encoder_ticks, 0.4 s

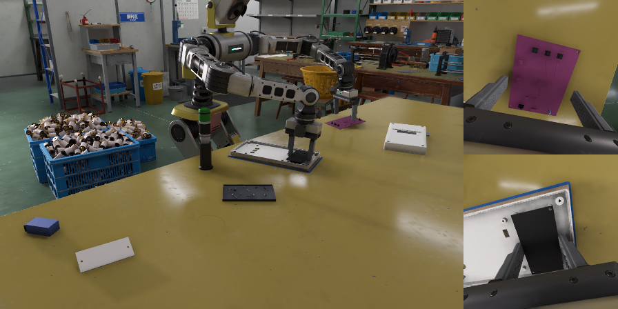R joints 78 38 -92 76 -96 82 -54, 513 -229 26, -5 -2 -100, 100 6 -5, 58. L joints 87 49 -102 86 -98 76 -85, 506 309 48, 6 11 -99, -84 55 1, 108. Torso joints 349. Base. Camera 955 -1370 490, -50 79 -36, 85 53 0
2936,2476,1006,2915,951,2986,1432,58,3040,2611,882,3023,932,2914,1080,108,349,0,0,2048

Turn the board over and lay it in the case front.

2933,2472,1005,2915,949,2984,1437,48,3039,2611,882,3022,933,2913,1080,108,349,0,0,2048
